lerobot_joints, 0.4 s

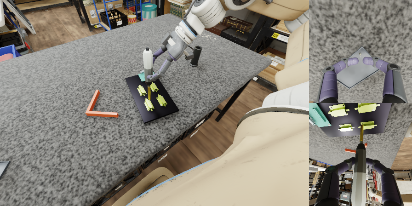R joints 120 73 -96 125 -58 21 -1, 391 -245 177, 29 59 -76, -91 41 -3, 20, tips 0 -18 146, 0 18 145. L joints 113 28 -130 68 -66 26 -123, 502 347 25, 2 0 -100, 29 -96 1, 9, tips 0 13 130, 0 -12 131. Torso joints 363. Base. Head -37 52. Camera 98 -46 464, 49 -37 -79, -60 -80 0
{"right_j1.pos": 119.6, "right_j2.pos": 72.6, "right_j3.pos": -95.9, "right_j4.pos": 124.8, "right_j5.pos": -58.1, "right_j6.pos": 21.3, "right_j7.pos": -1.5, "right_grip.pos": 16, "right_thumb_x.pos": 0.0, "right_thumb_y.pos": -18.4, "right_thumb_z.pos": 145.7, "right_index_x.pos": 0.0, "right_index_y.pos": 18.0, "right_index_z.pos": 145.0, "left_j1.pos": 112.8, "left_j2.pos": 27.8, "left_j3.pos": -130.0, "left_j4.pos": 68.2, "left_j5.pos": -65.8, "left_j6.pos": 25.8, "left_j7.pos": -122.6, "left_grip.pos": 7, "left_thumb_x.pos": 0.0, "left_thumb_y.pos": 13.2, "left_thumb_z.pos": 130.2, "left_index_x.pos": 0.0, "left_index_y.pos": -12.1, "left_index_z.pos": 130.7, "t1.pos": 362.7, "forward.pos": 0.0, "left.pos": 0.0, "turn_left.pos": 0.0, "pan.pos": -37.0, "tilt.pos": 52.0}

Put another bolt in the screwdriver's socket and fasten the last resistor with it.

{"right_j1.pos": 118.7, "right_j2.pos": 72.7, "right_j3.pos": -96.1, "right_j4.pos": 125.0, "right_j5.pos": -57.5, "right_j6.pos": 20.5, "right_j7.pos": -1.9, "right_grip.pos": 4, "right_thumb_x.pos": 0.0, "right_thumb_y.pos": 14.1, "right_thumb_z.pos": 128.4, "right_index_x.pos": 0.0, "right_index_y.pos": -27.0, "right_index_z.pos": 114.9, "left_j1.pos": 112.8, "left_j2.pos": 27.8, "left_j3.pos": -130.0, "left_j4.pos": 68.2, "left_j5.pos": -65.8, "left_j6.pos": 25.7, "left_j7.pos": -122.6, "left_grip.pos": 7, "left_thumb_x.pos": 0.0, "left_thumb_y.pos": 13.0, "left_thumb_z.pos": 130.2, "left_index_x.pos": 0.0, "left_index_y.pos": -12.4, "left_index_z.pos": 130.8, "t1.pos": 362.7, "forward.pos": 0.0, "left.pos": 0.0, "turn_left.pos": 0.0, "pan.pos": -37.0, "tilt.pos": 52.0}
